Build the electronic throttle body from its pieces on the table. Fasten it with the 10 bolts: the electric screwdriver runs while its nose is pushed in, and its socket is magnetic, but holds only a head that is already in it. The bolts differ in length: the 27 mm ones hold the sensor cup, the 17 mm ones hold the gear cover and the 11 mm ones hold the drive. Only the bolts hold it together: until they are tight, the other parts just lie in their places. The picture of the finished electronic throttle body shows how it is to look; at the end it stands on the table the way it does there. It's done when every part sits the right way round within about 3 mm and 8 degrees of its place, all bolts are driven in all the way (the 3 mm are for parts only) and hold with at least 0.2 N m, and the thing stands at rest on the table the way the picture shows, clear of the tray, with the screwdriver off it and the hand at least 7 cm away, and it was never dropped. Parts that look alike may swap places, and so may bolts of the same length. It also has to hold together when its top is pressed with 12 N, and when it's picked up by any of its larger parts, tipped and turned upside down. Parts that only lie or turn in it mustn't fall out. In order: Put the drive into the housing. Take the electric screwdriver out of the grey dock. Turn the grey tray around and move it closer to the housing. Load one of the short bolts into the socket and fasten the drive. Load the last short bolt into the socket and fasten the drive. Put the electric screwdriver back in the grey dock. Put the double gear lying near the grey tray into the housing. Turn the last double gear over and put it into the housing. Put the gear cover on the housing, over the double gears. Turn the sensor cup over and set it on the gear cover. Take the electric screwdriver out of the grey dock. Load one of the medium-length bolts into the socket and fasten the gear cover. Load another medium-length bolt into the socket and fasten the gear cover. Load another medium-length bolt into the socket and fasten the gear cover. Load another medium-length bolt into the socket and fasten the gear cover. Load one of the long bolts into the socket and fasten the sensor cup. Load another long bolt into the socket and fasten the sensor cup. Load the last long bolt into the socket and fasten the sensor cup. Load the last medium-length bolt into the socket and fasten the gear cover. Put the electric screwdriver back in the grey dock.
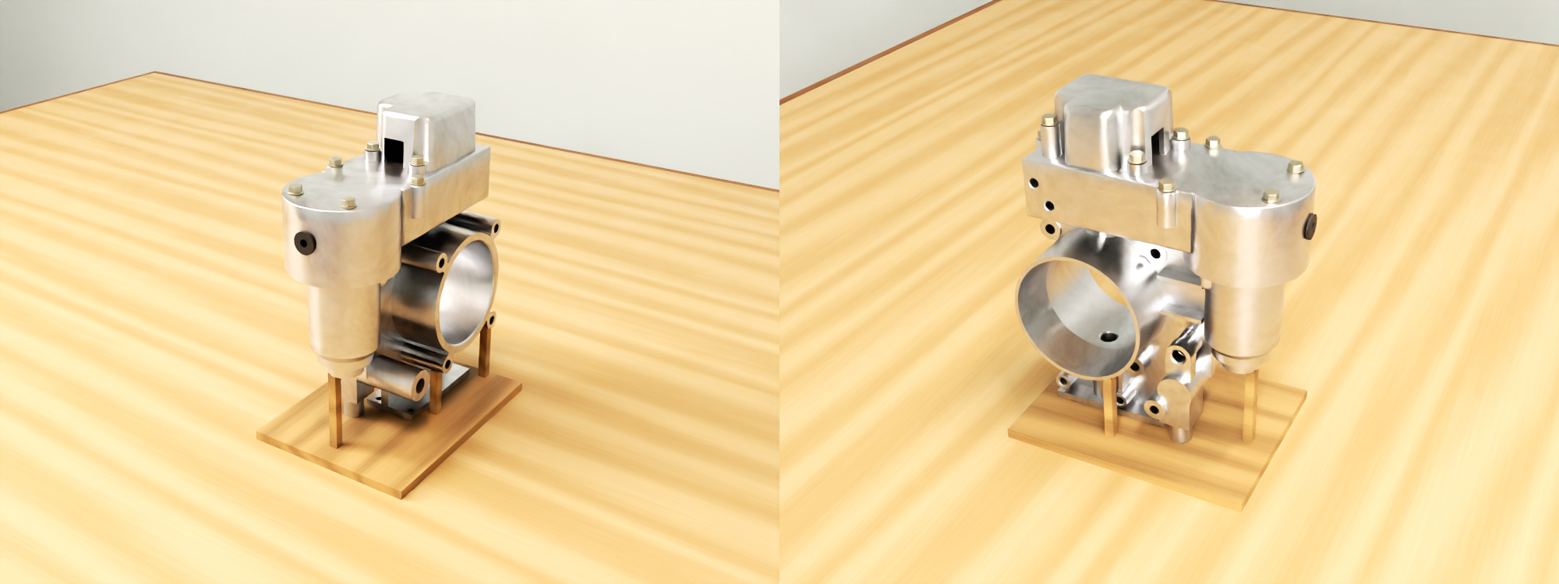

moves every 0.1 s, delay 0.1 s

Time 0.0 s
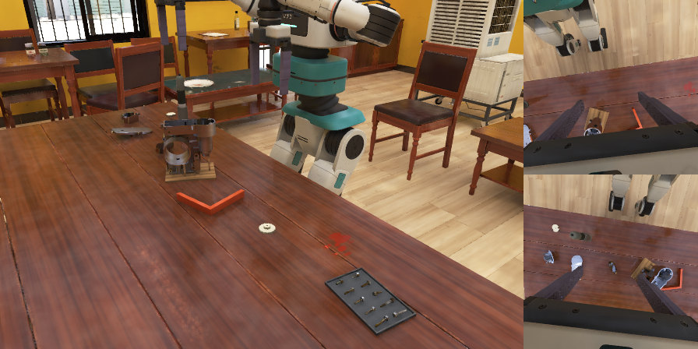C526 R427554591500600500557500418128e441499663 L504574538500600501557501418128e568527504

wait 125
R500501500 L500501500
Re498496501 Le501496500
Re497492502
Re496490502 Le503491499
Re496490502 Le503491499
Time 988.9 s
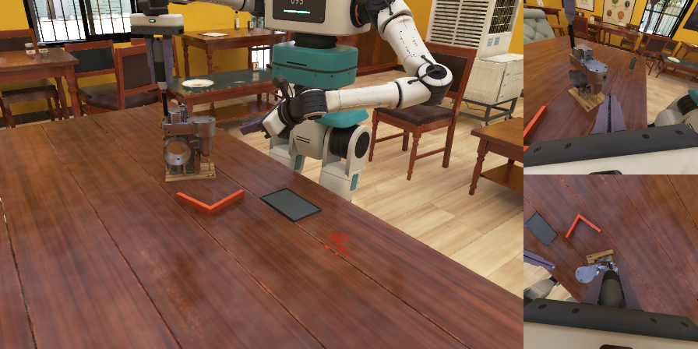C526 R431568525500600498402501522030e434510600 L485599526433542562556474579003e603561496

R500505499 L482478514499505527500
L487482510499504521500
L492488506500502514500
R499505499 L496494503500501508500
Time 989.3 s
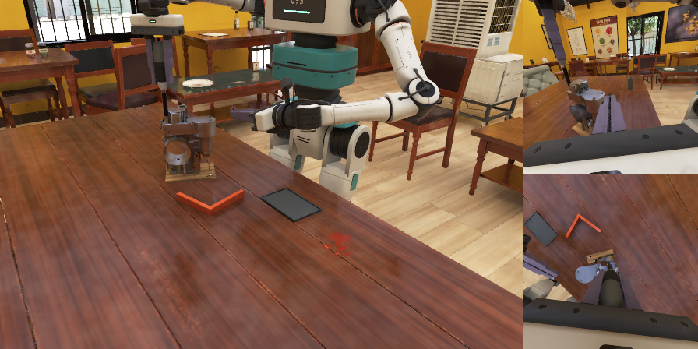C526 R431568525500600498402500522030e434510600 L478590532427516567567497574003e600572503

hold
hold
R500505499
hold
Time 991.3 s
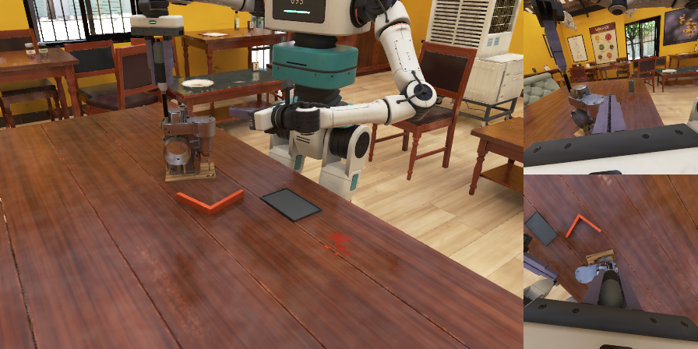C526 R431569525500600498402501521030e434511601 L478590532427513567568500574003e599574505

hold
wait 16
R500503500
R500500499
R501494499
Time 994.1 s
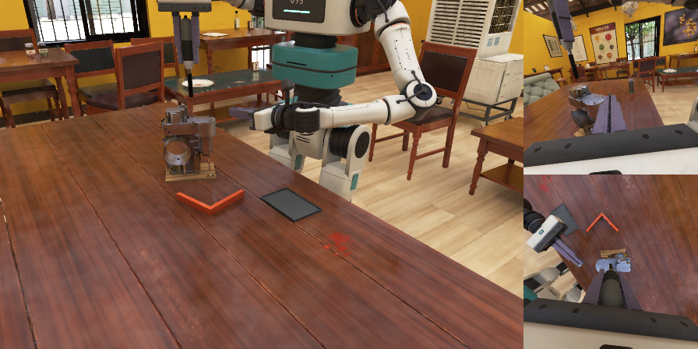C526 R452554528499600497400500503030e436502601 L478590532427513567568500574003e599574505

R546499508501488499500
R544501507500488500500
R537502505500490500500
R528504504500492499500
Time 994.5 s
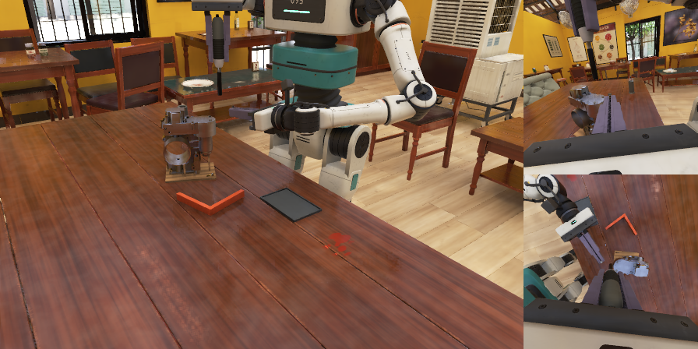C526 R472554531500600498401499485030e438501598 L478590532427513567568500574003e599574505

R516505503500495499500
R507505502
R502503501
hold
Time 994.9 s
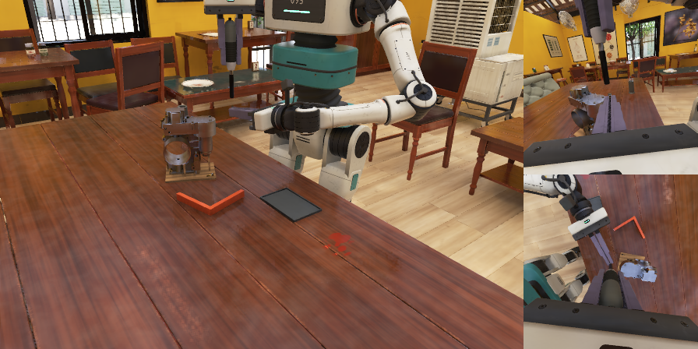C526 R478556532500600498402500479030e439502596 L478590532427513567568500574003e599574505

hold
R500499501501500500500
hold
R500499500
hold
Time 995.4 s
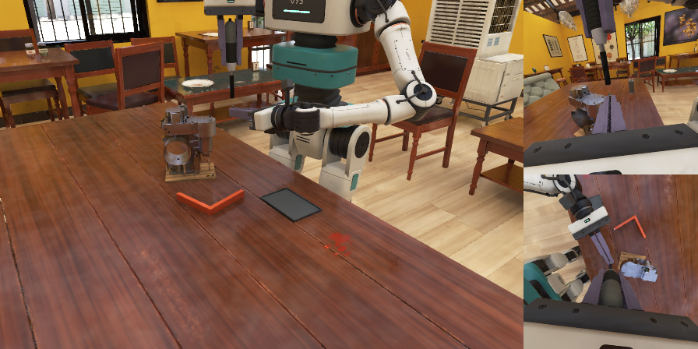C526 R478556532501600499402500479030e439502596 L478590532427513567568500574003e599574505

hold
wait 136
R500500500500494500500
R500507500500474500500
R500512500500455499500
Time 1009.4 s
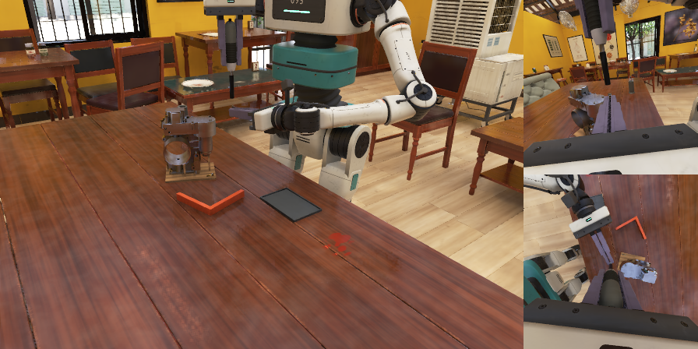C526 R478557532501600499405500470030e439502596 L478590532427513567568500574003e599574505

R500511500500447499500
R500507499500451500500 L500499500
R500504500500471500500
R500502500500496500500
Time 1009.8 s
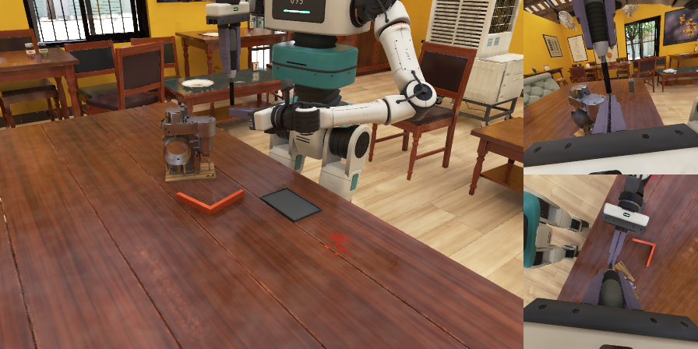C526 R478561532502600500448501415030e439508595 L478589532427513567568500574003e599574505

R500501500500525500500
R500501500500546500500
R500501500500553500500
R499501501500554501500
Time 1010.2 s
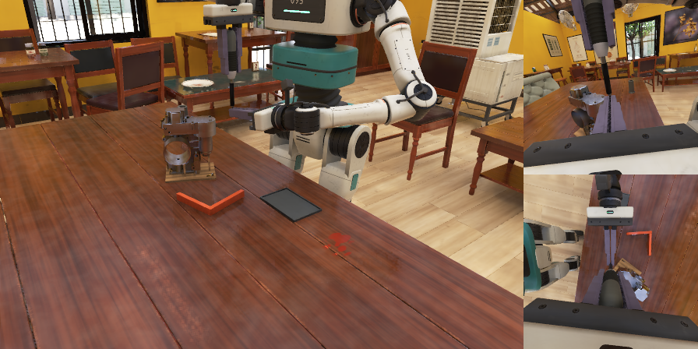C526 R478562532502600499416501446030e438507595 L478590532427513567568500574003e599574505

R499500501500555501500
R499500500500555500500
R500500500500554500500e501490502
R500500500500549501500
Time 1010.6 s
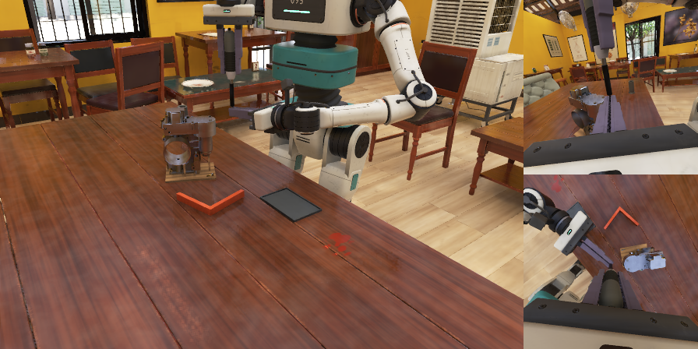C526 R478562532501600499403501526030e438505596 L478589532427513567568500574003e599574505

R500499500500529501500
hold
R500500500499501500500
hold
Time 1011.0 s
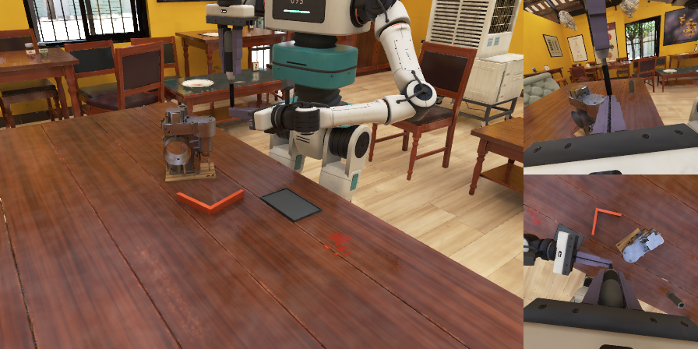C526 R478562532500600499419501558030e439502596 L478590532427513567568500574003e599574505

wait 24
L500500500500500500515
L500500500500500500514
hold
hold
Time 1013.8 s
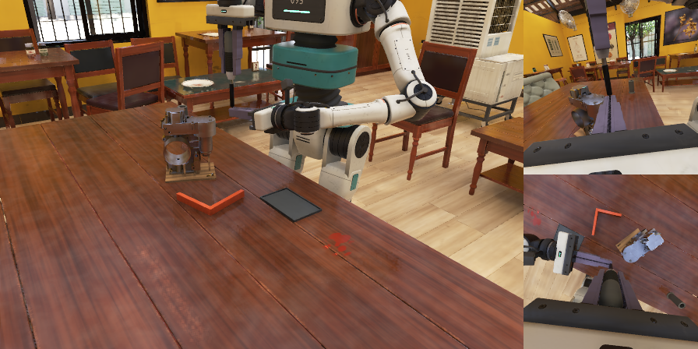C526 R478563532500600498419501558030e439503597 L478590532427513567568500574004e599573505

hold
R500496500 L502500499
R500492501 L505500496
R495487501500499500500 L508500493496500502500
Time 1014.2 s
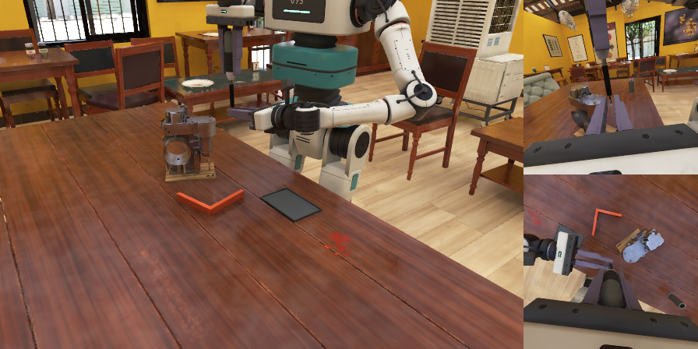C526 R478562532500600498419501558030e439502597 L478589532427513567568500574017e599573505

R488484501500497501500 L508502491491500504500
R477486502500493500500 L505507491485500506500
R465490503500488500500 L500511494478500509500
R457494505500486500500 L496514497473501511500
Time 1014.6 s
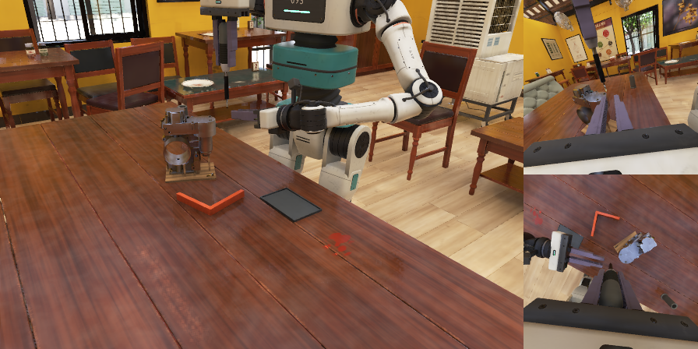C526 R472557532499600498416501554030e437500599 L481591528426518565567514573017e603572504

R455496506500485500500 L495515498470502511500
R456499506500485501500 L494515498469503510500
R460502505500486501500 L494515498469504510500e500495496
R470507503500489500500 L494515498469505509500
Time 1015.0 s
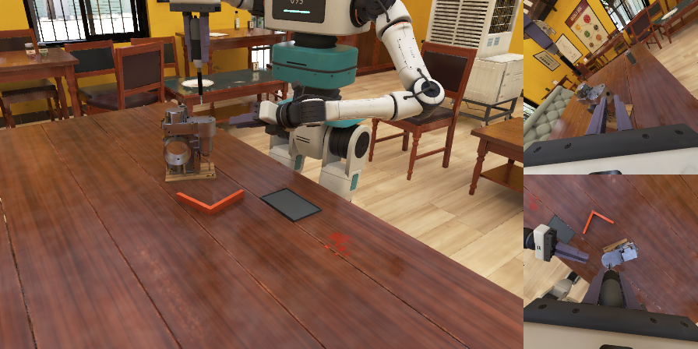C526 R453555535500600498406501533030e432503607 L479597527424532556563554555017e604572504

R481513501500493500500 L494515498469506508500
R491515500 L494514498469507507500
R498512500500499501500 L495514498469508507500
R501506500 L495514498470509506500
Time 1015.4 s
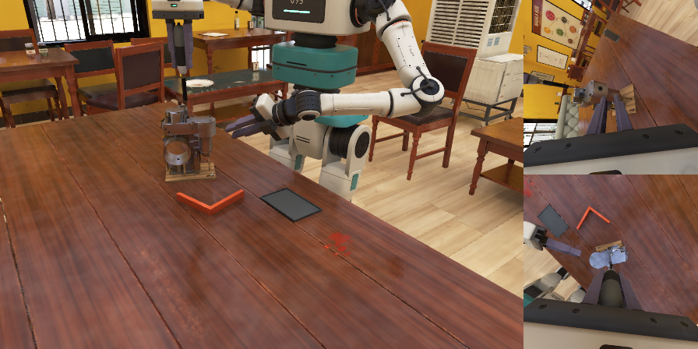C526 R444560536501600498402501522030e430506610 L476604527423545545557581516017e602570502

L495515498470510504500
L494515498469511503500
L494515498470512502500
L495514498470513501500
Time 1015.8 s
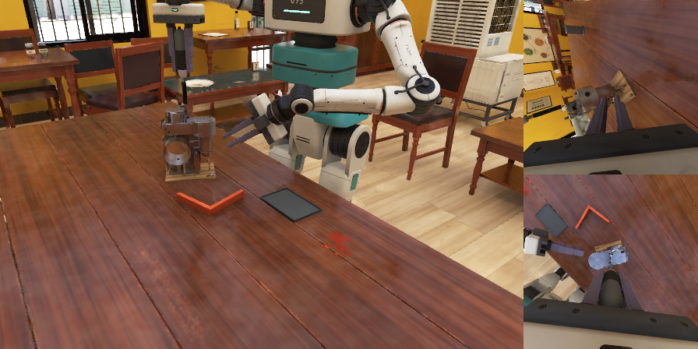C526 R444562536500600498402500522030e429507610 L473611526425557533548582469017e599569501

L496514498470513500500
L496514498471514499500
L496514498471515499500
L496514498472516497500
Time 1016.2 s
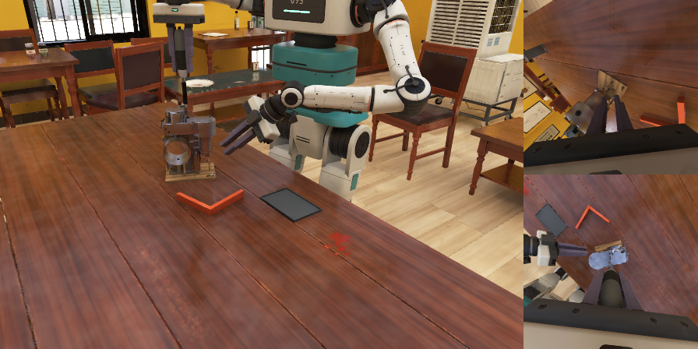C526 R444562536500600498402500522030e429507610 L471617525429568520536558427017e593569500

L496514498472516496500
L497513498474515496500
L497511498477514495500
L497508498483511496500
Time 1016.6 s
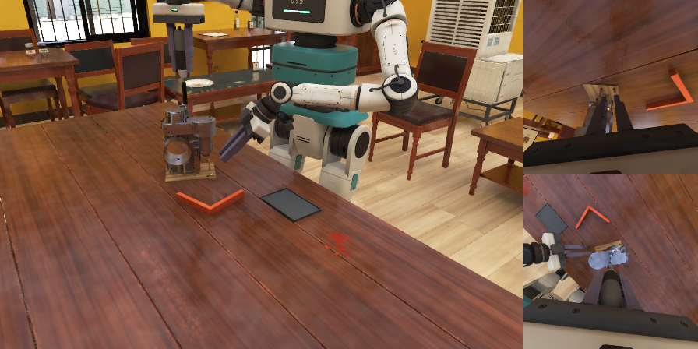C526 R444562536500600498402500522030e429507610 L469623524435576505516520403017e585568499

L497505499489507497500
L499502500494504498500
hold
L500500500
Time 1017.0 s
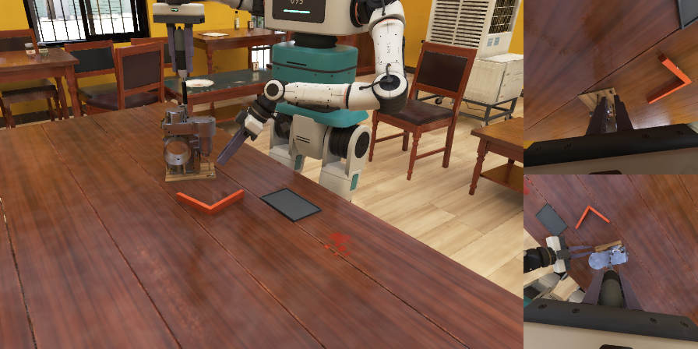C526 R444562536500600498402500522030e429507610 L468626524439579498503500400017e579567499

hold
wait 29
R500502501
R501505501
R501505501
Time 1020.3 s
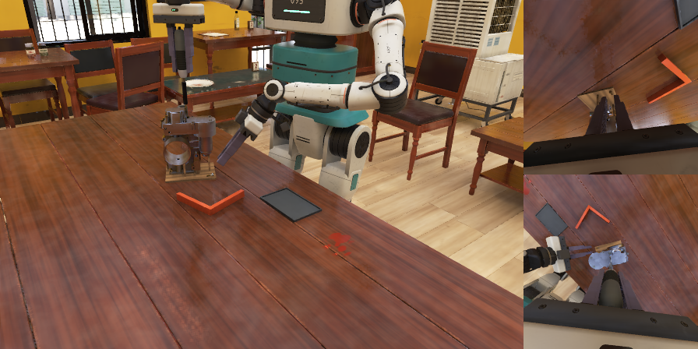C526 R444563536500600498402500522030e429507610 L468626524439579498503500400017e579567499

R501503500
R501502500
hold
R500502500
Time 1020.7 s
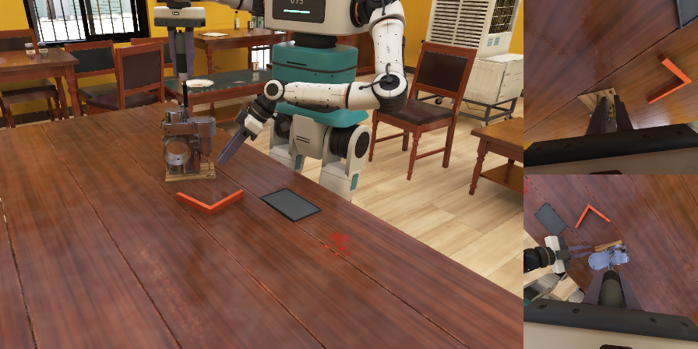C526 R444564536500600498402500522030e429508610 L468626524439579498503500400017e579567499

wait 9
R500501500
R500499500
R500498500
R500498501
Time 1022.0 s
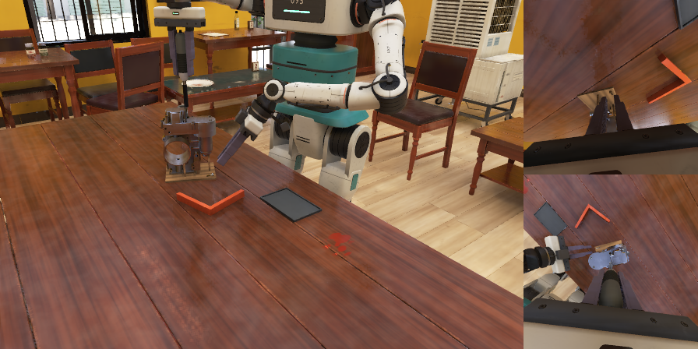C526 R444564536500600498402500522030e429508610 L468626524439579498503500400017e579567499

hold
hold
R500500499
R500502499
R500502500
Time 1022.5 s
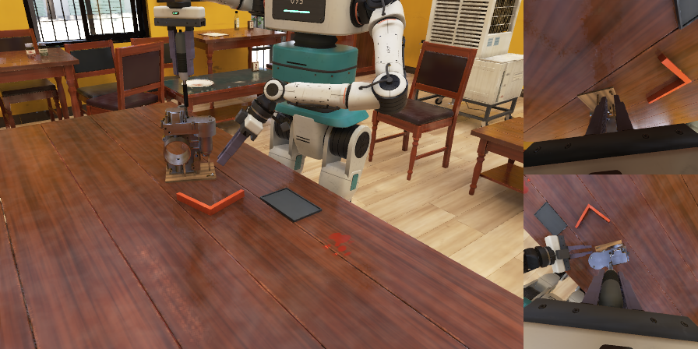C526 R444564536500600498402500522030e429508610 L468626524439579498503500400017e579567499

R500502501
hold
R500502500
hold
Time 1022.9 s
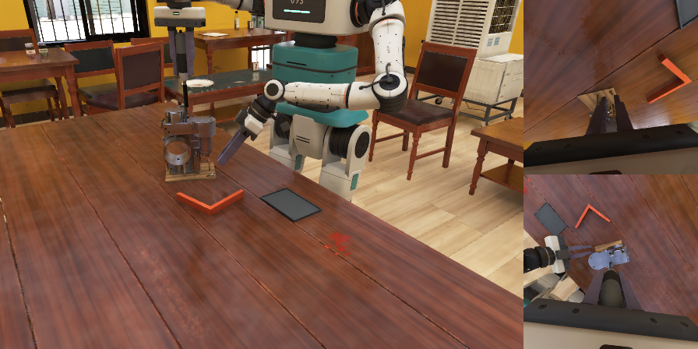C526 R444564536500600498402500522030e429508611 L468626524439579498503500400017e579567499

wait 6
R500501500
R500499500
R500497501
hold
hold
R501500500
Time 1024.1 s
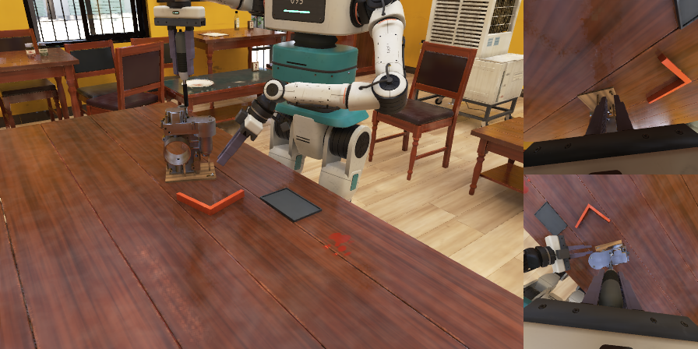C526 R444564537500600498402500522030e429508611 L468626524439579498503500400017e579567499

R500501499
R500502500
R500502500
hold
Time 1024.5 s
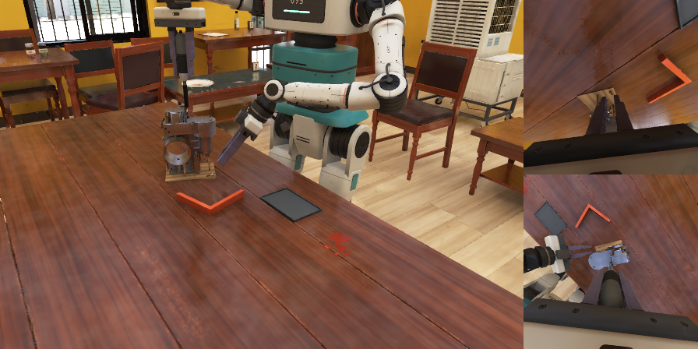C526 R444565536500600498402500522030e429508610 L468626524439579498503500400017e579567499

hold
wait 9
R500501500
R500502500
R500502500
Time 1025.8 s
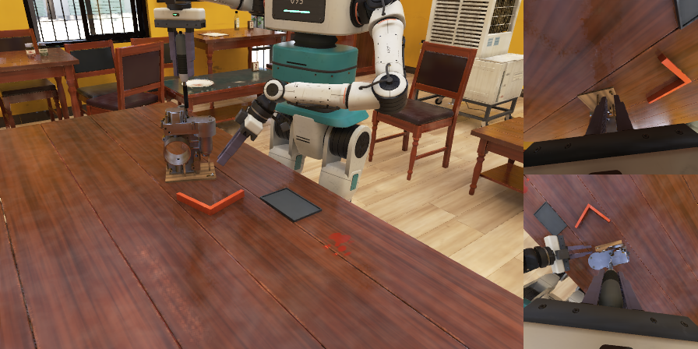C526 R444565536500600498402500522030e429508610 L468626524439579498503500400017e579567499

R500501500
R500501500
hold
hold
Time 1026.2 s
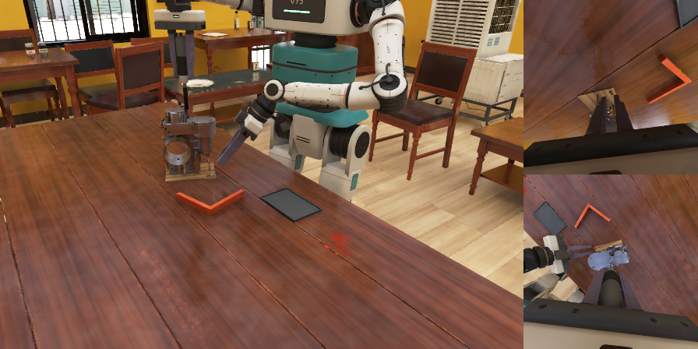C526 R444566536500600498402500522030e429509610 L468626524439579498503500400017e579567499

hold
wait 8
R500501501
R500504501
R500507500
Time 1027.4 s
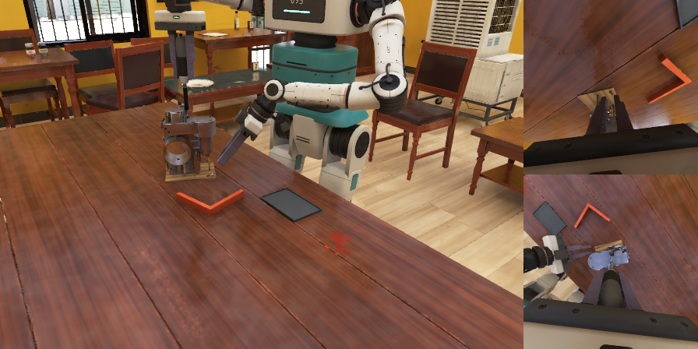C526 R444567537500600498402500522030e429509611 L468626524439579498503500400017e579567499

R500507499
R500505500
R500504500
R500505500
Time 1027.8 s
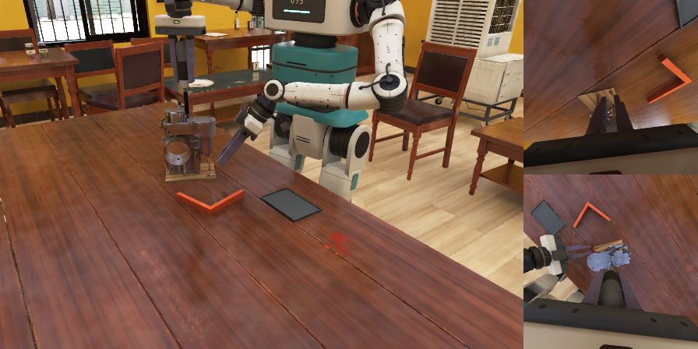C526 R444569536500600498402500522030e428510611 L468626524439579498503500400017e579567499

R500506500
hold
hold
R500505500
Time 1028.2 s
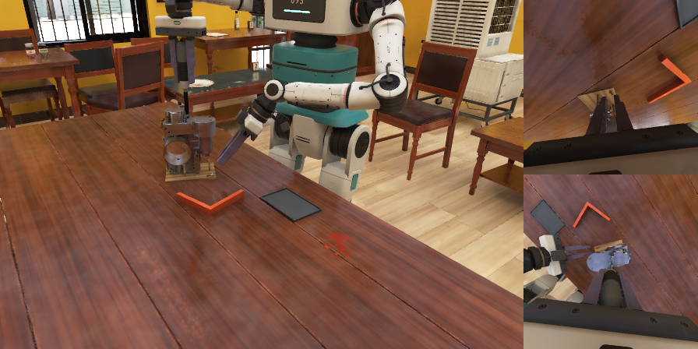C526 R444570536500600498402500522030e428511611 L468626524439579498503500400017e579567499

hold
R500505499
hold
hold
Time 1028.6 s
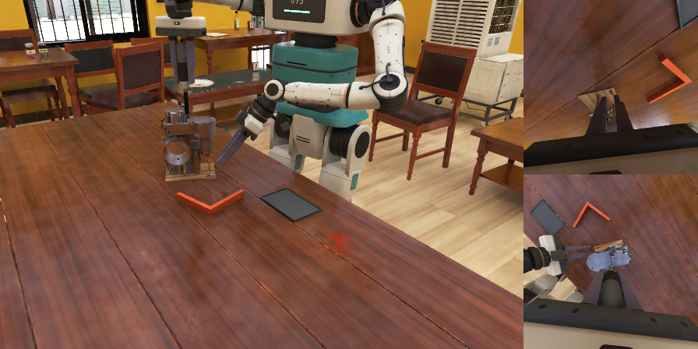C526 R444570536500600498402500522030e428511610 L468626524439579498503500400017e579567499

hold
hold
R500505499
hold
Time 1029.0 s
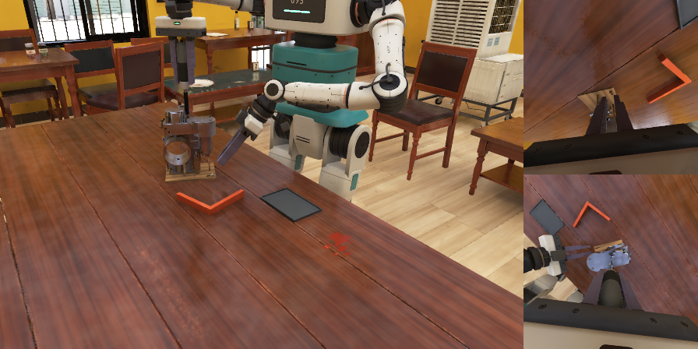C526 R444570536500600498402500522030e429511610 L468626524439579498503500400017e579567499

hold
R500505499
hold
hold
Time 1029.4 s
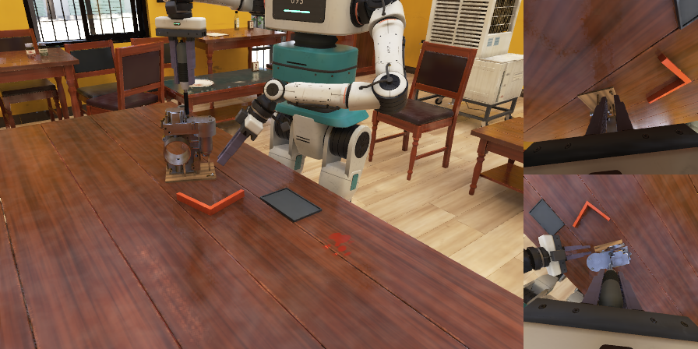C526 R444571536500600499402500522030e429511610 L468626524439579498503500400017e579567499

hold
hold
R500505500
hold
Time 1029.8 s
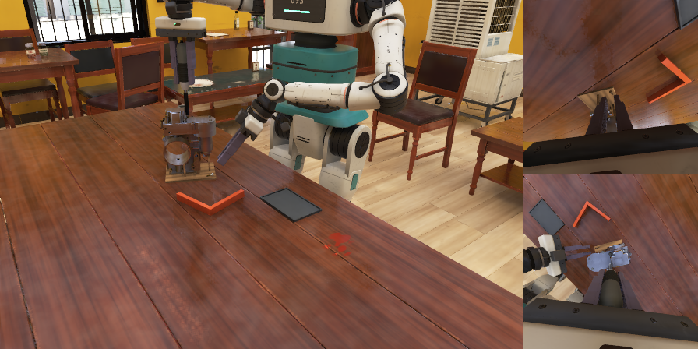C526 R444571536500600499402500522030e429511610 L468626524439579498503500400017e579567499

hold
hold
R501505499
hold
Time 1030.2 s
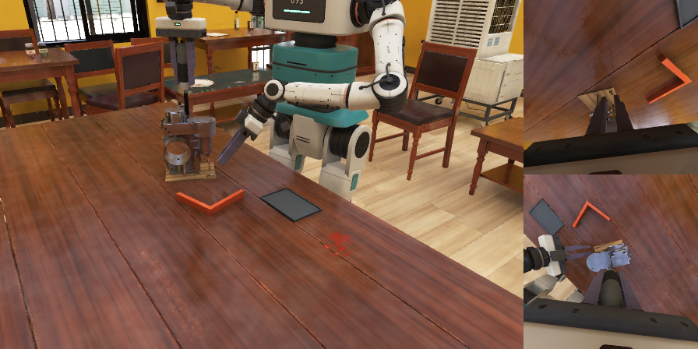C526 R444571536499600498402500522030e428511610 L468626524439579498503500400017e579567499

hold
R500506500
hold
hold
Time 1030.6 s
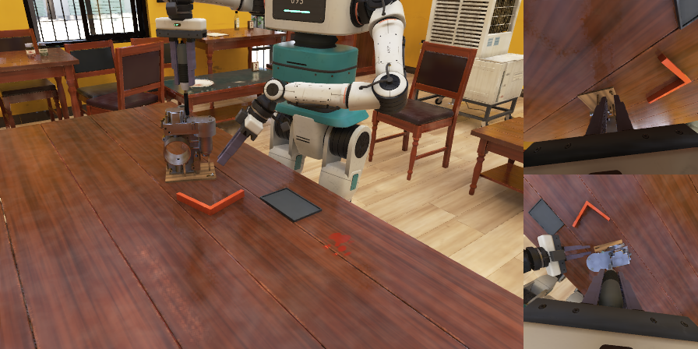C526 R444571536499600498402500522030e429511610 L468626524439579498503500400017e579567499

hold
R500506500
hold
hold
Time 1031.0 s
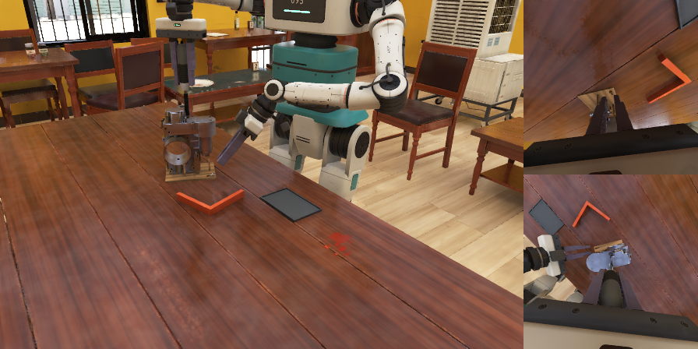C526 R444571536499600498402500522030e428511610 L468626524439579498503500400017e579567499

hold
hold
hold
hold
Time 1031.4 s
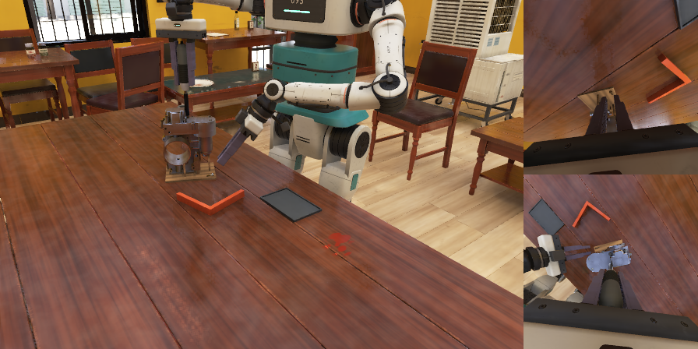C526 R444572536500600498402500522030e428511611 L468626524439579498503500400017e579567499

hold
hold
R500506499
hold
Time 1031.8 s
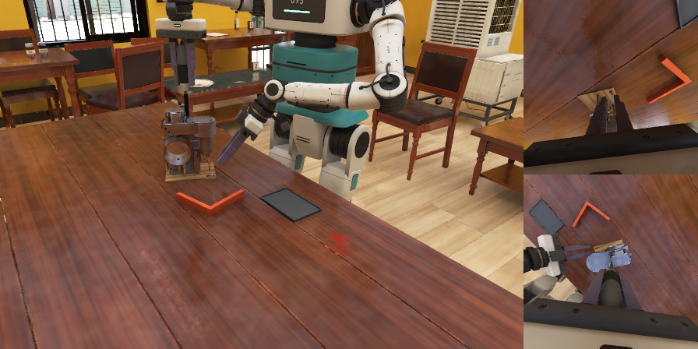C526 R444572536500600498402500522030e428512611 L468626524439579498503500400017e579567499

hold
hold
hold
hold
